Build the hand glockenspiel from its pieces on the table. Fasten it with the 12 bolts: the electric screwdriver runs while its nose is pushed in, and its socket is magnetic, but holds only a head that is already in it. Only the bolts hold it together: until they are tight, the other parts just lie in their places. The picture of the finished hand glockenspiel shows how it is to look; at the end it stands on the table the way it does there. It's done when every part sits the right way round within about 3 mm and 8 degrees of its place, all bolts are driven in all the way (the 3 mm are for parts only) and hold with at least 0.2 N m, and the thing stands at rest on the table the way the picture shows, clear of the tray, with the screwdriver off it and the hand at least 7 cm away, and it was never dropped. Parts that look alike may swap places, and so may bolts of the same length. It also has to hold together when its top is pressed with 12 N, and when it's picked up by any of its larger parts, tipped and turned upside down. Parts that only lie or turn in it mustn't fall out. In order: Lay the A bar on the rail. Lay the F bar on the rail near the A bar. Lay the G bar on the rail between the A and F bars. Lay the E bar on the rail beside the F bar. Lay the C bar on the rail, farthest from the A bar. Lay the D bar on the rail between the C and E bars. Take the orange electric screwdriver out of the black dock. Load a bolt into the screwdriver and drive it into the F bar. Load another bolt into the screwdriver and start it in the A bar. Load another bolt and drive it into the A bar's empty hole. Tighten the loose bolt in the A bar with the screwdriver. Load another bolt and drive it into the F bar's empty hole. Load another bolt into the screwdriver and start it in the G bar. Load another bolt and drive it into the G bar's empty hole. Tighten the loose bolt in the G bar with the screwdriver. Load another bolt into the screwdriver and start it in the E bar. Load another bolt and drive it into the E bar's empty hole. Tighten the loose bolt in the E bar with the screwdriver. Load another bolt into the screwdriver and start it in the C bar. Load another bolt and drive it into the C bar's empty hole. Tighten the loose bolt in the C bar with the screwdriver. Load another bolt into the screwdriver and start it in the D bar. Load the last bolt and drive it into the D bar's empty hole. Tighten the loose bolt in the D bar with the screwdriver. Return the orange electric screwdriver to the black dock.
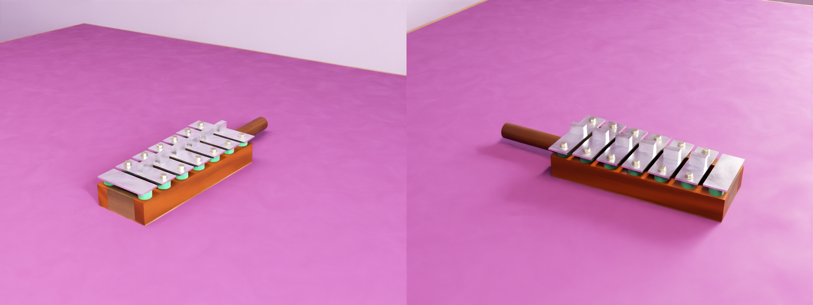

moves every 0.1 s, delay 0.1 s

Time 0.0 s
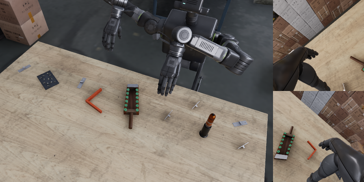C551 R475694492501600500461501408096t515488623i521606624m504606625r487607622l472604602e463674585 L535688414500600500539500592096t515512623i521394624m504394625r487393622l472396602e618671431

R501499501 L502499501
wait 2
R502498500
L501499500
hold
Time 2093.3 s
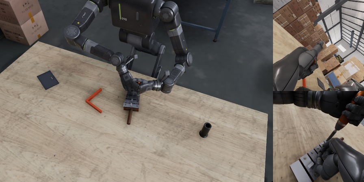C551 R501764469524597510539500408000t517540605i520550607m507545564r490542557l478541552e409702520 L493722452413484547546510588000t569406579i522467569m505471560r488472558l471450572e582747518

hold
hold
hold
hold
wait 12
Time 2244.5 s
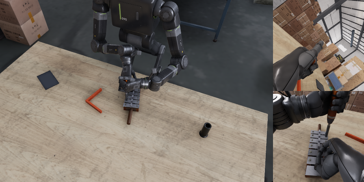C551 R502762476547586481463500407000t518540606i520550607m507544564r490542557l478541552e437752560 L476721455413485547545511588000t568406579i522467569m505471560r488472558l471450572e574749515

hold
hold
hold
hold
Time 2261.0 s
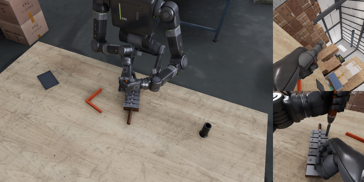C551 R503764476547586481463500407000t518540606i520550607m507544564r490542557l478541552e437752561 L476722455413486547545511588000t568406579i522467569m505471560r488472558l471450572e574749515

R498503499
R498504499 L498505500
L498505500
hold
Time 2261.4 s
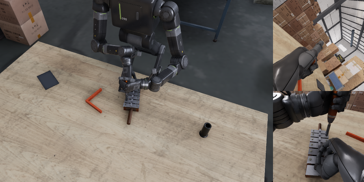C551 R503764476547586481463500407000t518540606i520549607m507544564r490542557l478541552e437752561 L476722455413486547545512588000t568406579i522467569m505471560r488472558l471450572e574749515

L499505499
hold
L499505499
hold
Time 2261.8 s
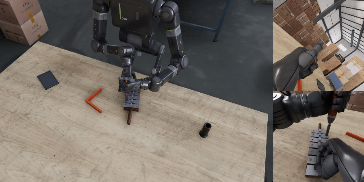C551 R503764476547586481463500407000t518540606i520549607m507544564r490542557l478541552e437752561 L476723455413486547545512588000t568406579i522467569m505471560r488472558l471450572e574749515

hold
L498505499
hold
hold
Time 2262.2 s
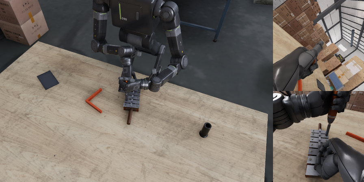C551 R503764476547586481463500407000t518540606i520549607m507544564r490542557l478541552e437752561 L476723455413486547545512588000t568406579i522467569m505471560r488472558l471450572e574749515

L499505499
hold
L499506500
hold
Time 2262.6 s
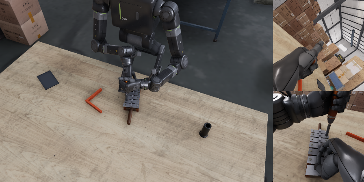C551 R503764476547586481463500407000t518540606i520549607m507544564r490542557l478541552e437752561 L476723455413486547545512588000t568406579i522467569m505471560r488472558l471450572e574749515

hold
hold
hold
hold
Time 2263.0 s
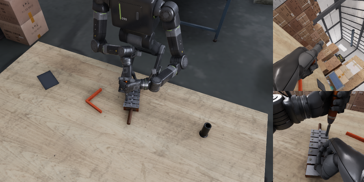C551 R503764476547586481463500407000t518540606i520549607m507544564r490542557l478541552e437752561 L476723455413486547545512588000t568406579i522467569m505471560r488472558l471450572e574749515

hold
hold
hold
hold
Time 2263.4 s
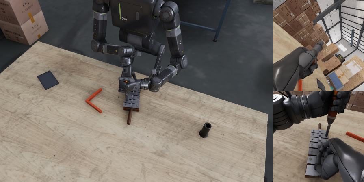C551 R503764476547586481463500407000t518540606i520549607m507544564r490542557l478541552e437752561 L476723455413486547545512588000t568406579i522467569m505471560r488472558l471450572e574749515

hold
hold
hold
hold
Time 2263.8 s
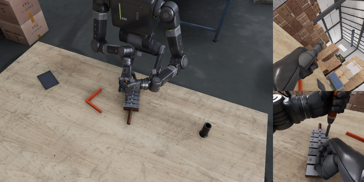C551 R503764476547586481463500407000t518540606i520549607m507544564r490542557l478541552e437752561 L476723455413486547545512588000t568406579i522467569m505471560r488472558l471450572e574749515

hold
hold
hold
L499502499
L499499498
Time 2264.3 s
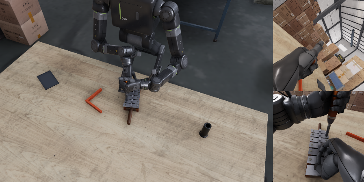C551 R503764476547586481463500407000t518540606i520549607m507544564r490542557l478541552e437752561 L476723455413486547545512588000t568406579i522467569m505471560r488472558l471450572e574749515

L499495498
L499491499
L501486499
L504484499
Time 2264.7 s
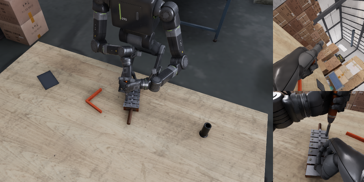C551 R503764476547586481463500407000t518540606i520549607m507544564r490542557l478541552e437752561 L477721455413485547545511588000t568406579i522467569m505471560r488473558l471450572e575748514

L511488499
L519492498
L527497497
L529501496
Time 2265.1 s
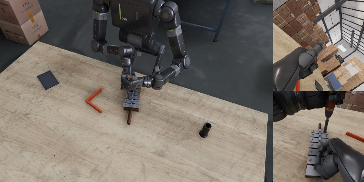C551 R503764476547586481463500407000t518540606i520549607m507544564r490542557l478541552e437752561 L483717454413485546545511589000t568406579i522467569m505471560r488473558l471450572e580747515

L526503495
L519504496
L510504498
L504503499
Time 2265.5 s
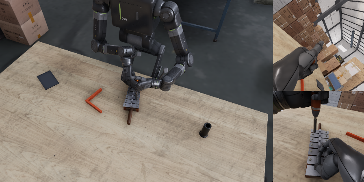C551 R503764476547586481463500407000t518540606i520549607m507544564r490542557l478541552e437752561 L493718452413485546545511589000t568406579i522467569m505471560r488473558l471450572e584746517

hold
hold
hold
hold
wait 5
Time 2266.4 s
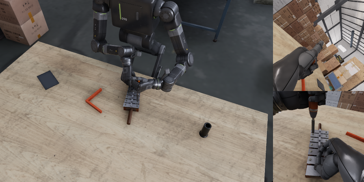C551 R503764476547586481463500407000t518540606i520549607m507544564r490542557l478541552e437752561 L493719452413485547545511588000t568406579i522467569m505471560r488473558l471450572e583746517

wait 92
L499500500
L499501500
L499502500
L499503500
L499503500
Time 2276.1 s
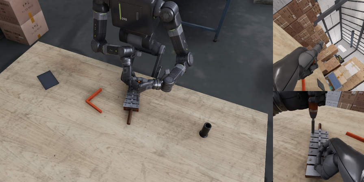C551 R503764476547586481463500407000t518540606i520549607m507544564r490542557l478541552e437752561 L493720452413485547545511588000t568406579i522467569m505471560r488473558l471450572e583747518

L499503500
L498503500
L498503500
L498503501
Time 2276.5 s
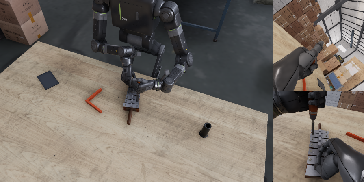C551 R503764476547586481463500407000t518540606i520549607m507544564r490542557l478541552e437752561 L493721452413485546545511588000t568406579i522467569m505471560r488473558l471450572e583747518

L497503501
L497505501
L498506500
hold
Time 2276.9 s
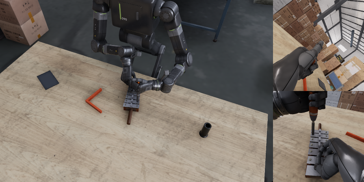C551 R503764476547586481463500407000t518540606i520549607m507544564r490542557l478541552e437752561 L493722453413486547545512588000t568406579i522467569m505471560r488473558l471450572e582747518

L500505499
hold
hold
L499504500
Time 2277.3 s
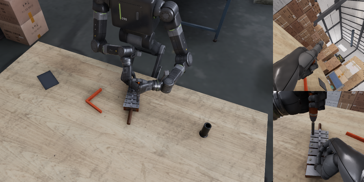C551 R503764476547586481463500407000t518540606i520550607m507544564r490542557l478541552e437752561 L493723453413486547545512588000t568406579i522467569m505471560r488473558l471450572e582747518

hold
L499504499
hold
L499504499e502499501
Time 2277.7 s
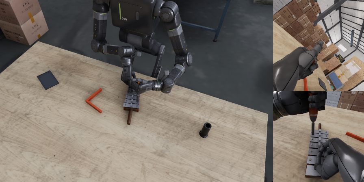C551 R503764476547586481463500407000t518540606i520550607m507544564r490542557l478541552e437752561 L493723453413486547545512588000t568406579i522467569m505471560r488473558l471450572e582747519

hold
L500504499
L500505499
hold
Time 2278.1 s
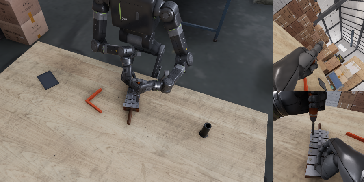C551 R503764476547586481463500407000t518540606i520550607m507544564r490542557l478541552e437752561 L493723453413486547545512588000t568406579i522467569m505471560r488473558l471450572e583747518

hold
hold
hold
hold
